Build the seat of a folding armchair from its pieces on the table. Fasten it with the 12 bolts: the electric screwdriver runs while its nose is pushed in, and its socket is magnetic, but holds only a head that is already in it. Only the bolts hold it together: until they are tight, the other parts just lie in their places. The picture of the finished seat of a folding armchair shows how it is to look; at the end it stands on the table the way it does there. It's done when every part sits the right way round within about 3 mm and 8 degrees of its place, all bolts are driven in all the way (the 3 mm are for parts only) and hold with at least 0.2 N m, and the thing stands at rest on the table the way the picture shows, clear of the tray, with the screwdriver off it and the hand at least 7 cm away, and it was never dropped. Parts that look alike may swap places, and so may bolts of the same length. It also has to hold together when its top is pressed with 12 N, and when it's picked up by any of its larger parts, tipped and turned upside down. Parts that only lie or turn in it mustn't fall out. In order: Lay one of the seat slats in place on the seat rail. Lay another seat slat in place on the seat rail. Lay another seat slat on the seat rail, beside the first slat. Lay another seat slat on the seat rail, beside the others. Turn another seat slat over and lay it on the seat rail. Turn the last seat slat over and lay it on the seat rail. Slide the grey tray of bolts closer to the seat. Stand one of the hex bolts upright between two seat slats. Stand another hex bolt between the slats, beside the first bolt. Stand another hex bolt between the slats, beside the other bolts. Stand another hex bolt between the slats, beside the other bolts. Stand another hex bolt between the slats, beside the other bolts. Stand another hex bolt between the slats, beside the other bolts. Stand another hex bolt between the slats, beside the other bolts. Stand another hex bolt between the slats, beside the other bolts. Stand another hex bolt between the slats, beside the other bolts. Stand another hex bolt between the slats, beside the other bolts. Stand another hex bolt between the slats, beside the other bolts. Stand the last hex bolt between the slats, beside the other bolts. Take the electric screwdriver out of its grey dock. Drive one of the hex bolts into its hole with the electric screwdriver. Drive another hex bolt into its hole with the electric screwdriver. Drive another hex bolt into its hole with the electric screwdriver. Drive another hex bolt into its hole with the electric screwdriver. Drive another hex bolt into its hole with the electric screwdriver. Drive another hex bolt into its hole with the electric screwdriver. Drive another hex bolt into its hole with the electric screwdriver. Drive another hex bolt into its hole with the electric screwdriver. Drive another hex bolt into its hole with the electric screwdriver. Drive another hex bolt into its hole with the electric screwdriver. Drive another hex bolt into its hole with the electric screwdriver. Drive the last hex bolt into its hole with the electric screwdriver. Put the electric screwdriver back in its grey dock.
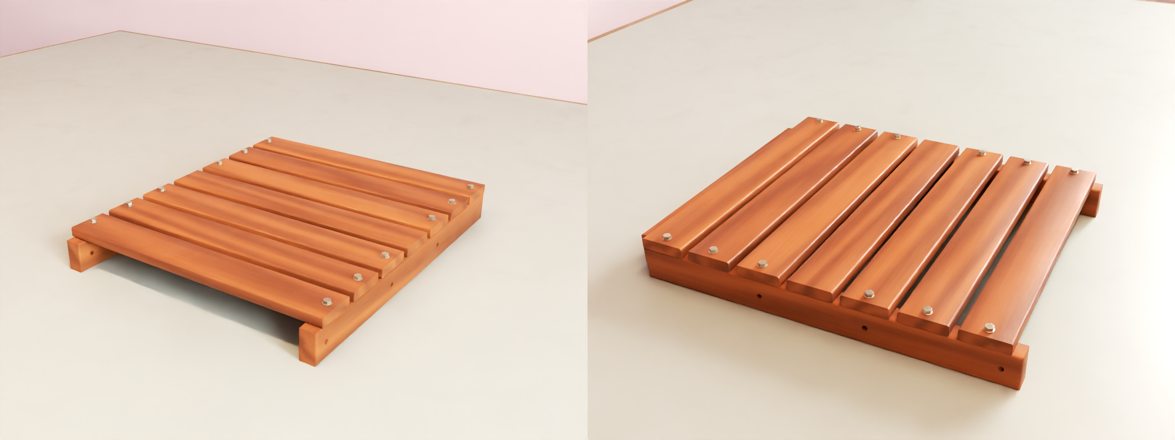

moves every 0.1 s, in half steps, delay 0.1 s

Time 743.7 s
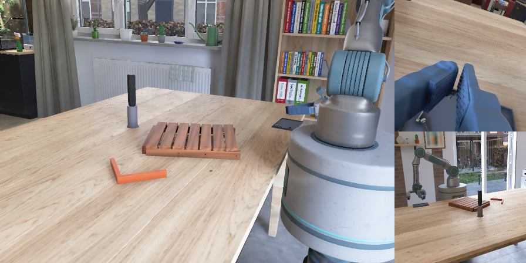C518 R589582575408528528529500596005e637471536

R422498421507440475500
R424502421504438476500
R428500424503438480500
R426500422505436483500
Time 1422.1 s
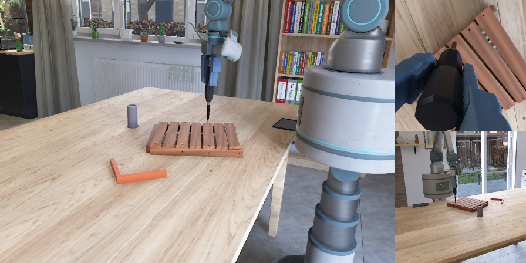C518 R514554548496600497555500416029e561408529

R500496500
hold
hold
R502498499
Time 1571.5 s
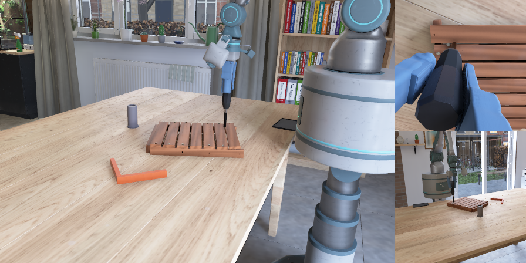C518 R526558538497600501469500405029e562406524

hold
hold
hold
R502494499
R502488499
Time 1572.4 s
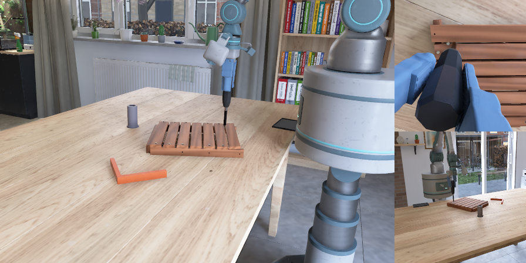C518 R526555537497600501469500405029e564404523

R503474488
R502476469
R504482449
R508488425
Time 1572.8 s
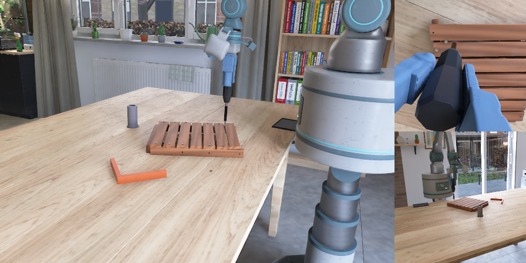C518 R526551533497600501469500405029e568400518

R511494406
R511496399
R508496403
R509496401
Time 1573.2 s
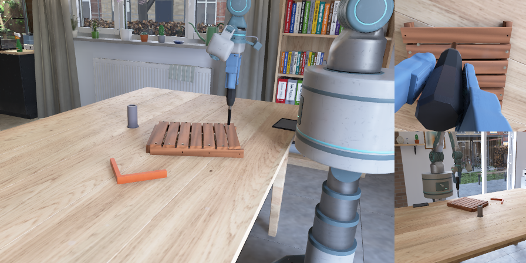C518 R528550513497600502469501405029e568399506

R509498401
R507500415
R508502434
R505502458
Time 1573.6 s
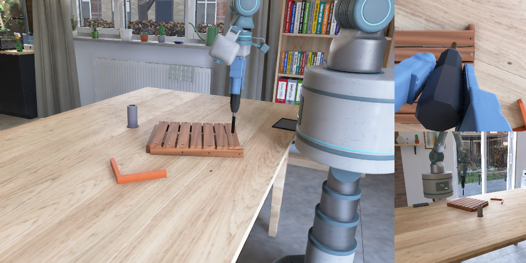C518 R529551494497600502469501405029e568399496

R504500478
R502498492
hold
hold
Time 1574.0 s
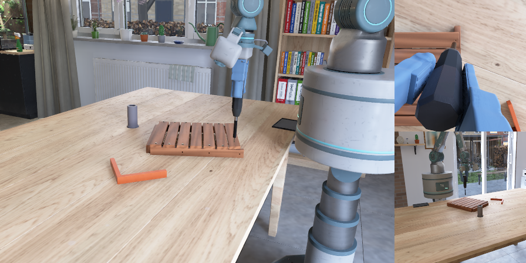C518 R529551489497600501469500405029e568399494

hold
hold
hold
hold
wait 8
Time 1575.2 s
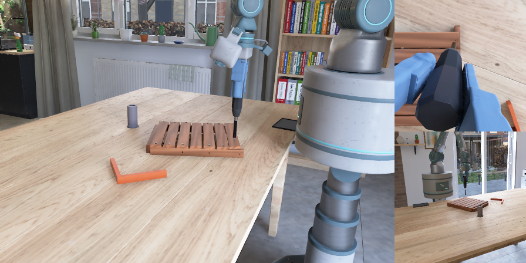C518 R529551489497600501469500405029e568399494

hold
hold
hold
hold
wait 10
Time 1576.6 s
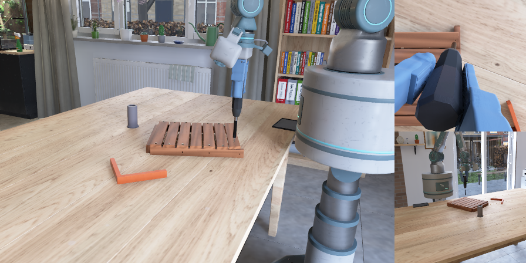C518 R529551489497600501469500405029e568399494

hold
hold
hold
hold
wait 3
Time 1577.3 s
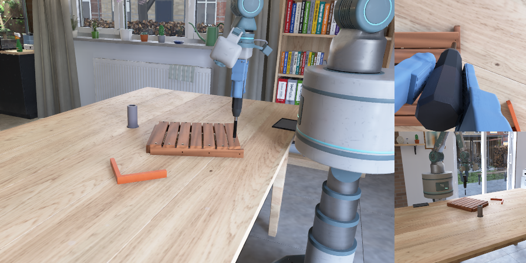C518 R529551489497600501469500405029e568399494

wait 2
R504498501
R504500499
R506502500
R506504500
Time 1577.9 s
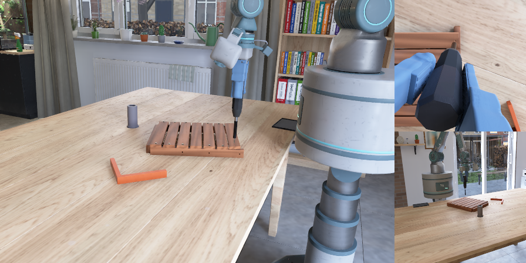C518 R530552489497600501469500405029e567400494

R504504501
hold
R501498502
hold
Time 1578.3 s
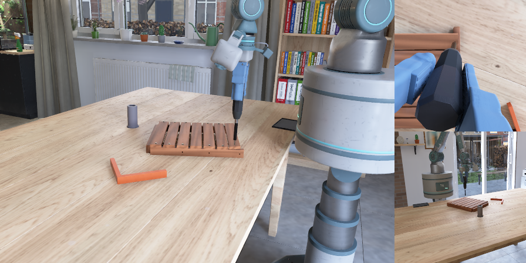C518 R530553489497600501469500405029e566400494

R501498502
R504498501
R504498501
R504498501
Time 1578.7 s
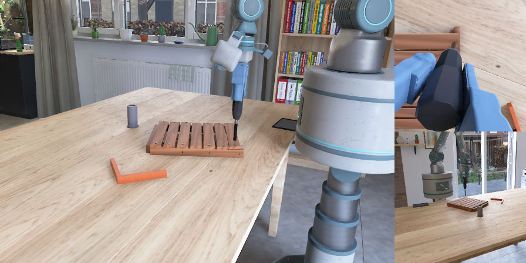C518 R530554489497600501469500405029e566401494

R502500501
R502502501
R502496501
hold
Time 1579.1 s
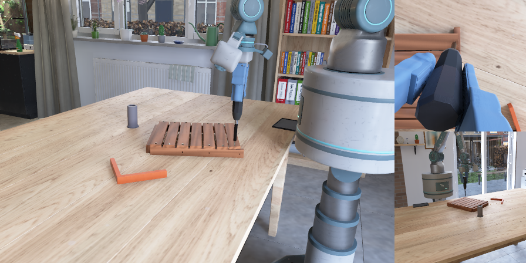C518 R530554489497600501469500405029e566401494

hold
hold
hold
hold
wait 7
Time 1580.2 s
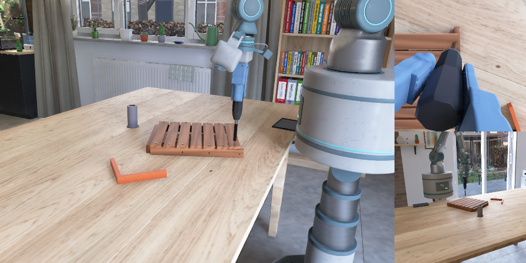C518 R530554489497600501469500405029e566401494

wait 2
R504494501
R504492501
hold
R504496499
hold
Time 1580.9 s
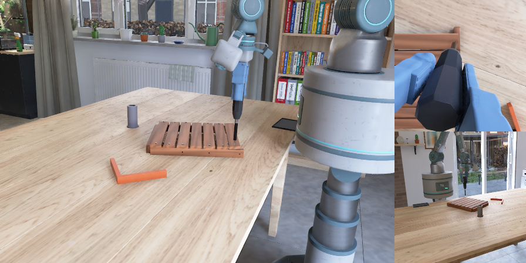C518 R530553489497600501469500405029e566401494

hold
R502498501
hold
R502498501
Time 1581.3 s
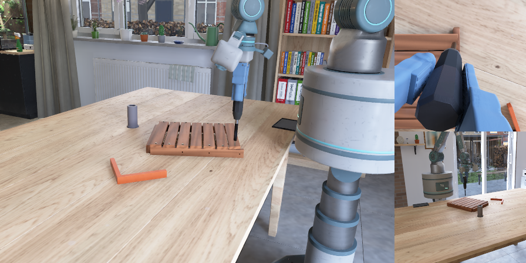C518 R530554489497600501469500405029e566401494

R502498501
R502498501
R502500501
R504500501
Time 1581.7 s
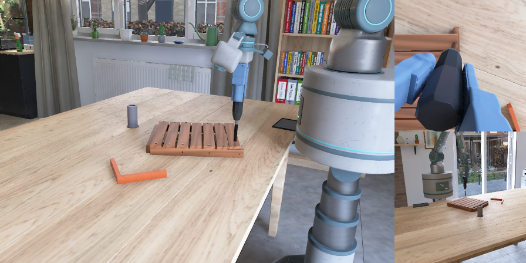C518 R530554489497600501469500405029e565401493

R504500501
hold
hold
hold
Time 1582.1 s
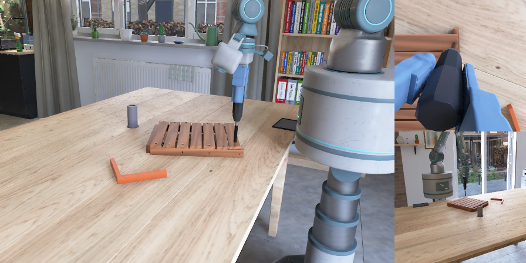C518 R530555489497600501469500405029e565401493

hold
hold
hold
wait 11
R504496499
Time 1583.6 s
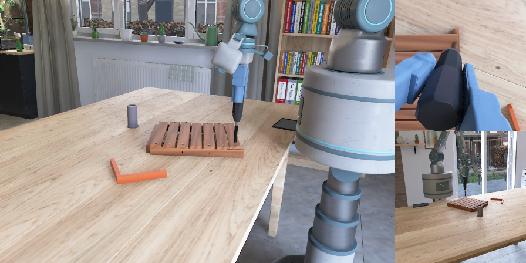C518 R530555489497600501469500405029e565401493

R507496498
hold
R506496500
R506496500498500499500
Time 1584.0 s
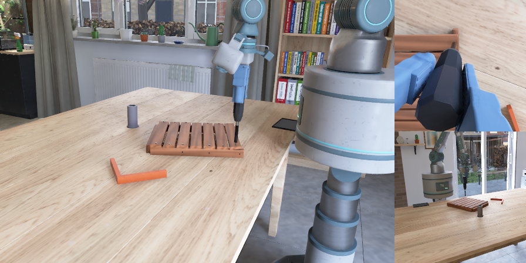C518 R531555488497600501469500405029e565401493

R504496499
hold
hold
hold
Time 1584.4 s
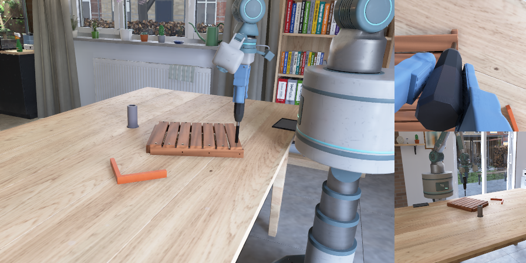C518 R531555488497600500469499405029e565401493

hold
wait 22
R502494501
R504492501
R504486501
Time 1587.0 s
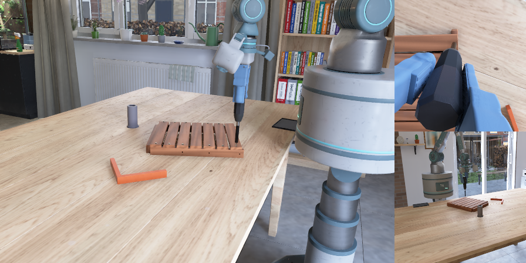C518 R531555488497600500469499405029e565401493

R502482509
R501480525
R501480548
R504484576
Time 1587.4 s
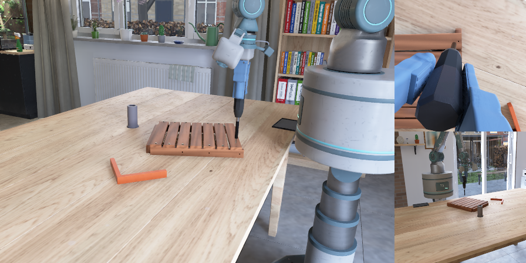C518 R531551493497600500469499405029e568399497

R503490594
R502492600
R500492599
R499492603
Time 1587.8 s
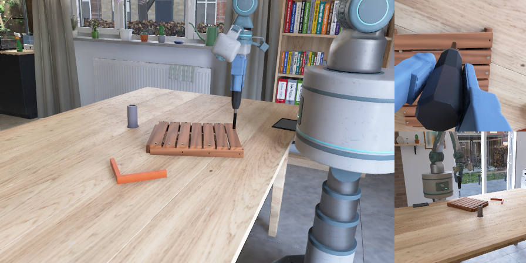C518 R531550514497600499469498405029e570398509

R497492609
R496494611
R496496605
R503500588
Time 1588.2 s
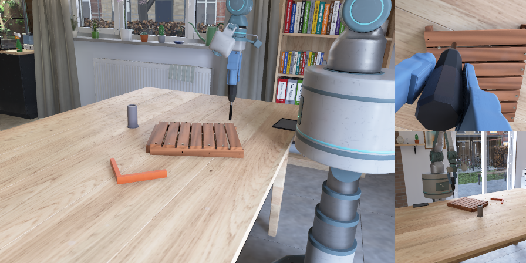C518 R530550537497600499469498405029e570400522

R504504568504500501500
R503504542
R501502519
R498498506
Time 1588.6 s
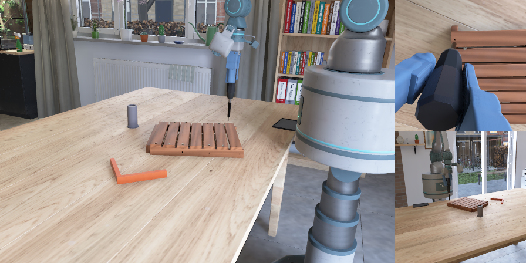C518 R530551548496600500469499405029e570401527

hold
hold
hold
hold
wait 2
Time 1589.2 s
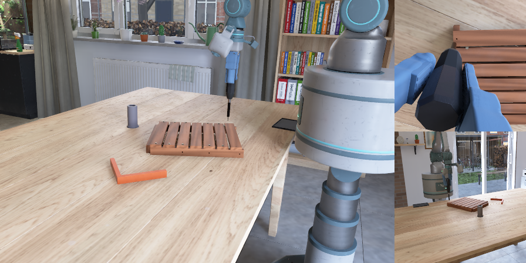C518 R530551548496600501469500405029e570401527

hold
hold
hold
hold
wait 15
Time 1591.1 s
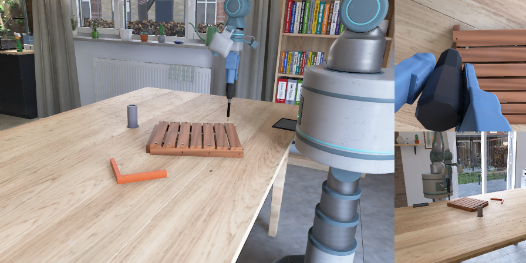C518 R530551548496600501469500405029e570401527

hold
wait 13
R504498499
R507502498
R507504496
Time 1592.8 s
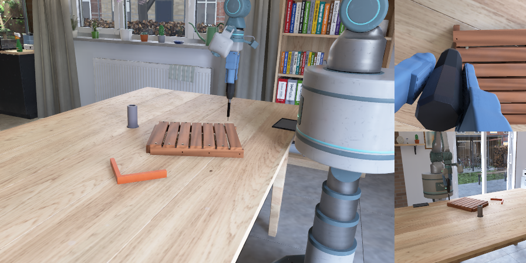C518 R530551548496600501469500405029e570402528

R506504493
R505506495
hold
hold
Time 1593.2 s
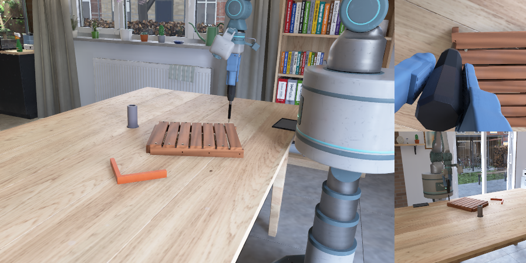C518 R531553547496600501469500405029e569402528

R502498499
hold
R503498497
R502498499
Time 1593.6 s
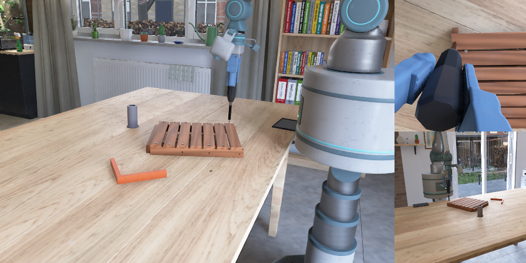C518 R531554547496600501469500405029e568403528

R502500499
hold
R502500499
R502500499
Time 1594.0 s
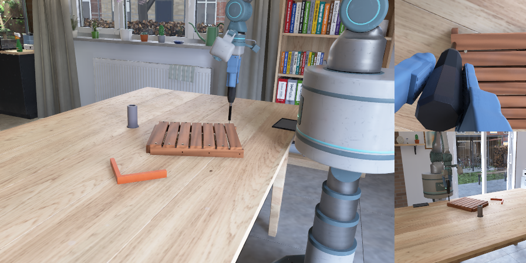C518 R531554547496600501469500405029e568403528

R502500501
hold
hold
hold
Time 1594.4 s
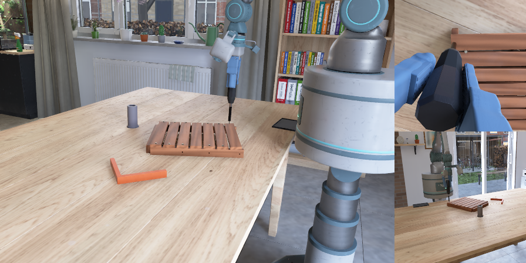C518 R531555547496600501469500405029e567403529

hold
hold
hold
hold
hold
